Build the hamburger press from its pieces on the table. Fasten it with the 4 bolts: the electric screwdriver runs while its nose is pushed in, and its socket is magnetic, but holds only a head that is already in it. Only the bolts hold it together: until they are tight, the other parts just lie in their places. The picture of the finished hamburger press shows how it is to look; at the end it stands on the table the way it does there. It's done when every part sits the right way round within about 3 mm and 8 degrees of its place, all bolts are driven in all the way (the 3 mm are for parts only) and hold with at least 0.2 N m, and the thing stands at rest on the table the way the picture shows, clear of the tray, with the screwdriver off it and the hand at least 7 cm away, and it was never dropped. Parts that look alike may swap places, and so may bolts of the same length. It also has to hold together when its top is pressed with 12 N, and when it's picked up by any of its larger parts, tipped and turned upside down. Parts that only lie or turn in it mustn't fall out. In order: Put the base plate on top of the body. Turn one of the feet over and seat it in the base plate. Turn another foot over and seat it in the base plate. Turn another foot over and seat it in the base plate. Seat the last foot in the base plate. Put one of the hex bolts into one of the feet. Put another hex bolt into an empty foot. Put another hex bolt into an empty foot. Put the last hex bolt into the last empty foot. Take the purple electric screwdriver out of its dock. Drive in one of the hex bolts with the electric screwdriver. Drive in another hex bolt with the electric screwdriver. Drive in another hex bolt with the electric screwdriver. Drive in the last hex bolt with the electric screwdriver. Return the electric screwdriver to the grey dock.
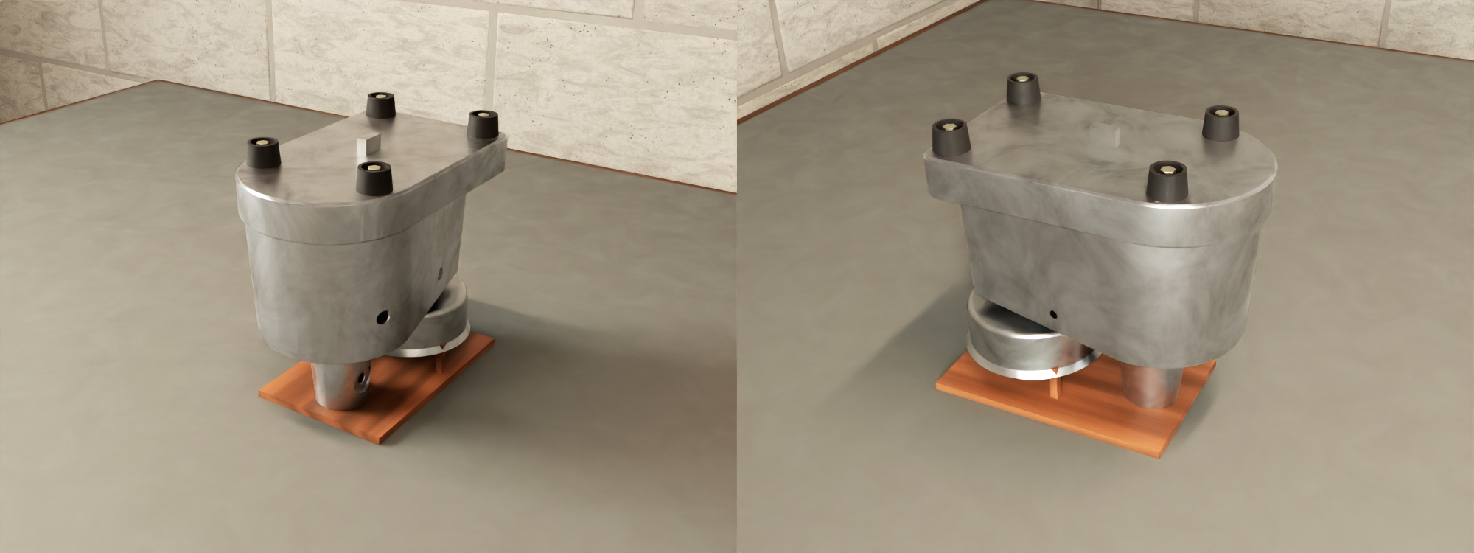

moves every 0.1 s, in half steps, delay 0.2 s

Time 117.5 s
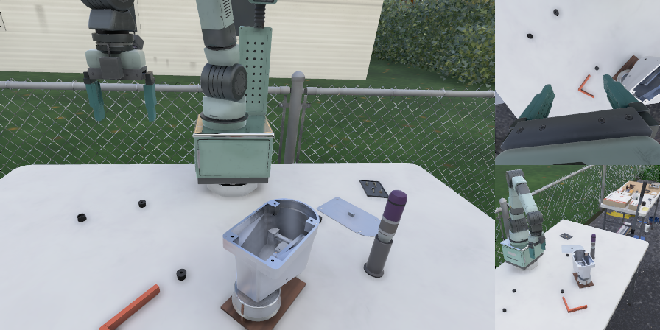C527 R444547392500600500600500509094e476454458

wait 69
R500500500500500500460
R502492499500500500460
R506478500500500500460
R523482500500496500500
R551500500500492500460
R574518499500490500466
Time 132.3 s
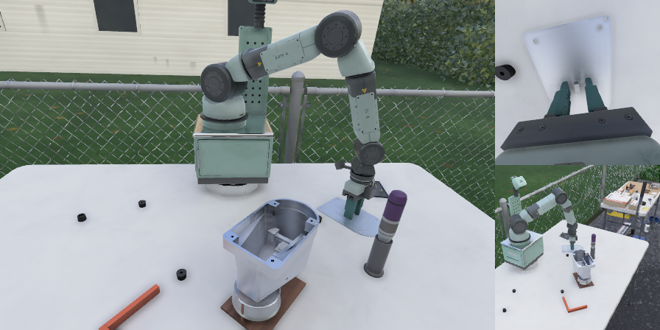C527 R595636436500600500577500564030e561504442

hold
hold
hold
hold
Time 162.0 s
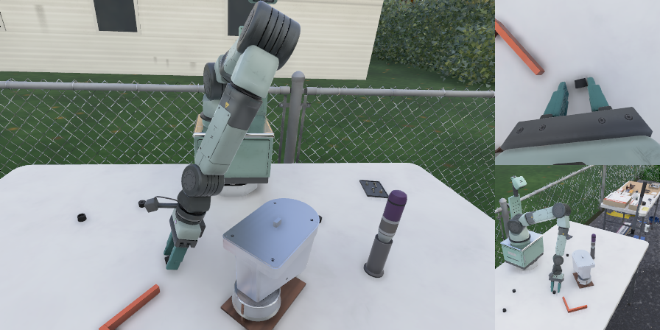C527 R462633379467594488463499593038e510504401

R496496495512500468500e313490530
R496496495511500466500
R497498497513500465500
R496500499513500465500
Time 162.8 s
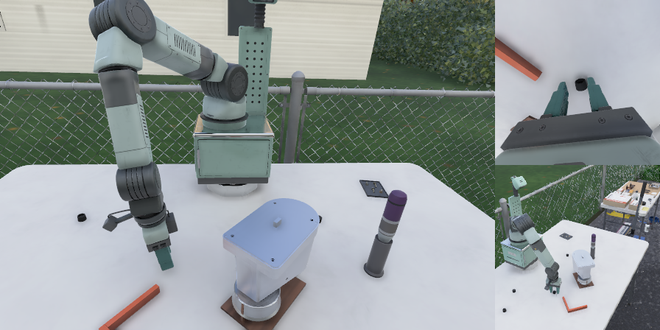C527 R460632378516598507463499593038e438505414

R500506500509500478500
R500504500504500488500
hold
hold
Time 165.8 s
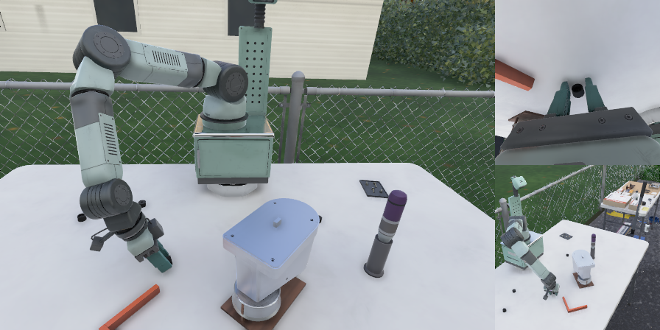C527 R459636379537591517458500591024e423520420

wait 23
R502494499
R502474499
R504452499498500505500
R513434500493498515500
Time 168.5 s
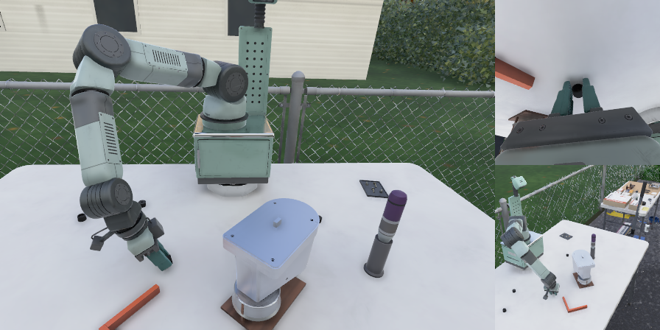C527 R459634379537591517458500591022e423519420

R522426501489494523500
R526430501487494528500
R530438500486494531500
R538442499484494531500
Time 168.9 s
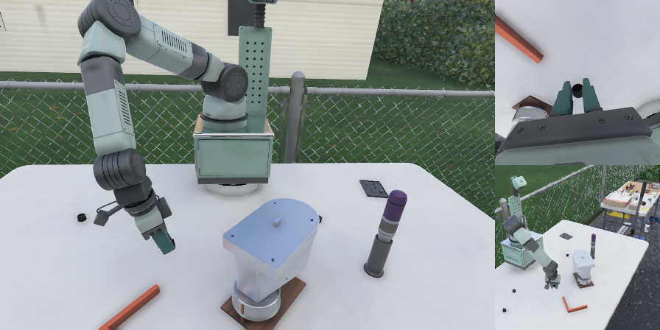C527 R462620379524596512456500590022e430503421

R541444502484496531500
R546444503484496531500
R550446503484494531500
R554446502482494532500
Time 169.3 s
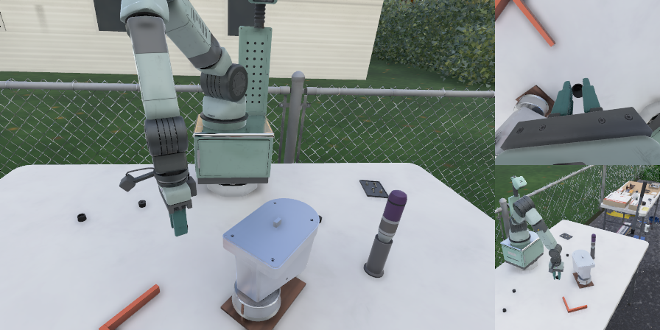C527 R471607379500600500453501588022e453482421

R556448503481496530500
R559452504481496530500
R563454503481494530500
R560460501481494530500e598486535
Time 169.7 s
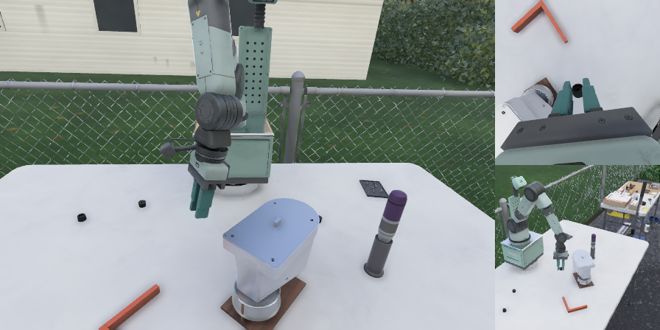C527 R483596380478596485449501586022e482469426

R559462500481496530500
R563464503479496531500
R559468504479496529500
R559470504479494529500
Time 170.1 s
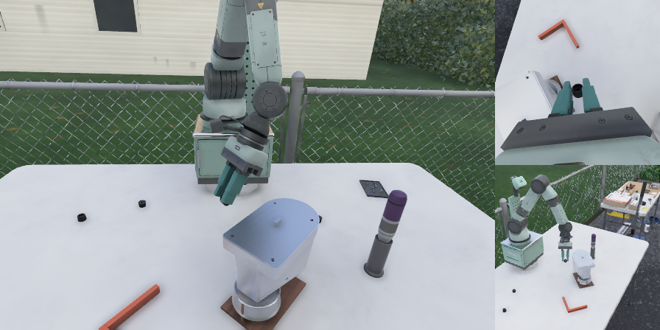C527 R496586380457585470445502584022e504465434

R554474502481496528500
R553482500481496528500
R551486499479496529500
R543490501479496529500
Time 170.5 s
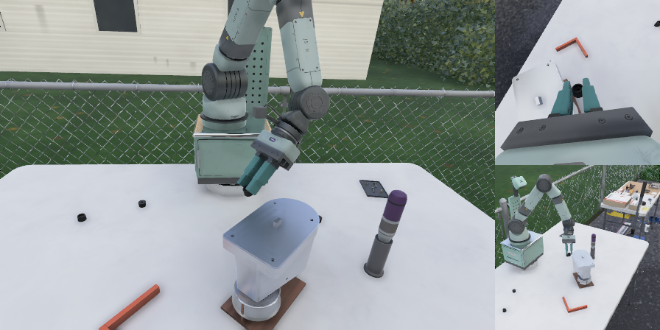C527 R509580381442568456442503581022e518467437

R539496503479494529500
R536502500478494527500
R534512500479496525500
R523524500483498519500
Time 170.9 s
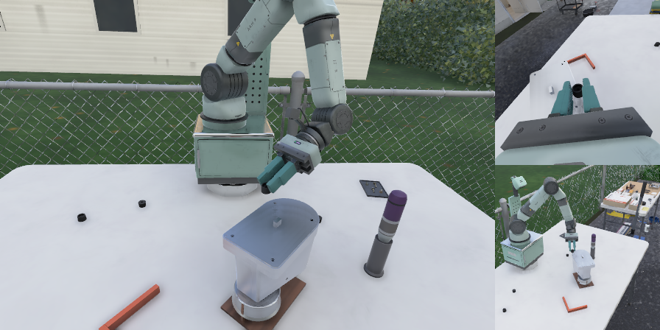C527 R518578381431546444438503578022e533476437

R513530500491498510500
R506528500
R503518501
R501508502500500500500
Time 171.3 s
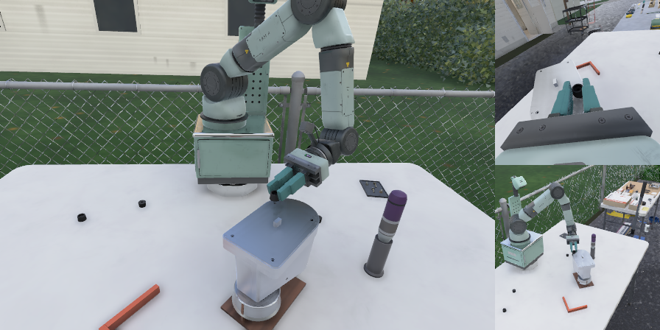C527 R523583381428531439436503577022e545487435

R500502500
hold
hold
hold
hold
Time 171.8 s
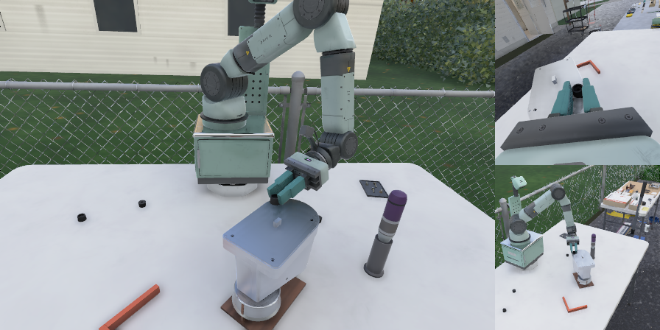C527 R523585381428531439436503577022e546489434

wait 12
R501502502
R501504502
R500506500
hold
hold
R500502500
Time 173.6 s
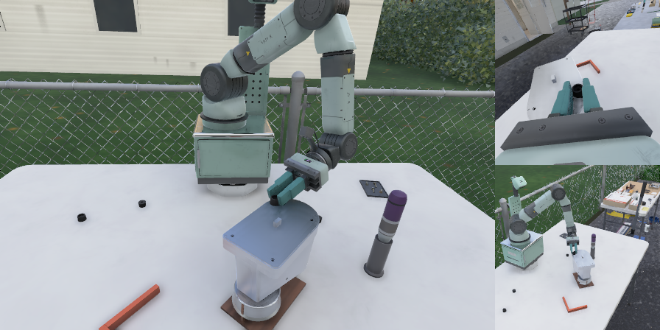C527 R523586381428531439436503577022e547490434

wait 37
R500502500500500500520
hold
hold
hold
hold
hold
hold
hold
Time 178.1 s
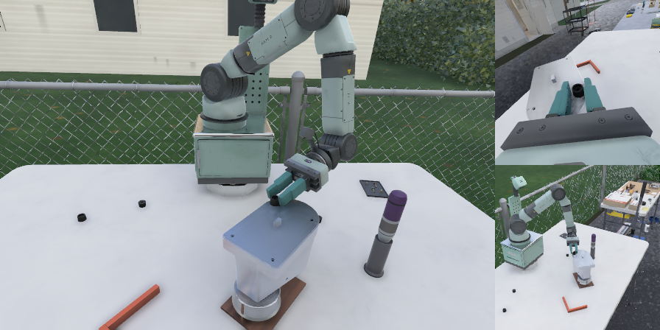C527 R523586381427531439436503577034e547490434

R500496500
R500480500
R502468506
R516474522503500497500
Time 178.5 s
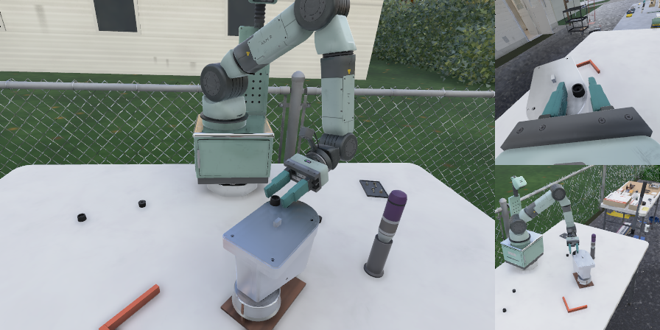C527 R523586381427531439436503577042e547490434

R533490539506498494500
R551506554507498495500
R563522567507500495500
R567532572506500494500
